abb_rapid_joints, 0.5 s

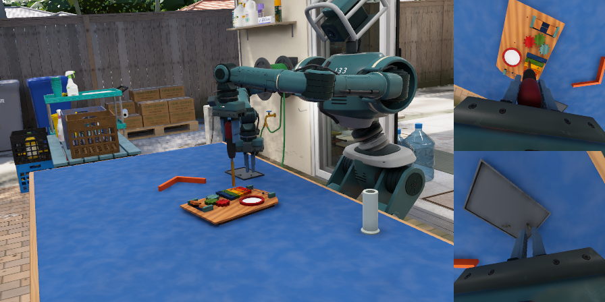R joints 82 53 -103 122 -105 76 -164, 359 -196 35, 0 0 -100, -83 56 0, 11. L joints 96 12 -85 70 -86 97 79, 526 27 218, 0 0 -100, 34 -94 0, 34. Torso joints 336. Base. Camera 1083 1354 520, -37 -90 -23, -92 39 -7
T_ROB_R: MoveAbsJ [82.4,53.0,-103.2,122.4,-104.6,76.3,-164.4], vmax, fine, tool0;
T_ROB_R: g_MoveTo 11.2;
T_ROB_L: MoveAbsJ [96.3,11.8,-85.5,70.3,-86.1,97.3,78.9], vmax, fine, tool0;
T_ROB_L: g_MoveTo 34.4;
Set_torso [335.6];
Set_base [0.0,0.0,0.0];

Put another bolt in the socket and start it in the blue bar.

T_ROB_R: MoveAbsJ [81.8,54.8,-104.6,123.2,-106.1,75.0,-163.0], vmax, fine, tool0;
T_ROB_L: MoveAbsJ [96.0,11.9,-85.6,70.6,-86.3,97.1,79.0], vmax, fine, tool0;
T_ROB_L: g_MoveTo 0.3;
Set_torso [339.1];
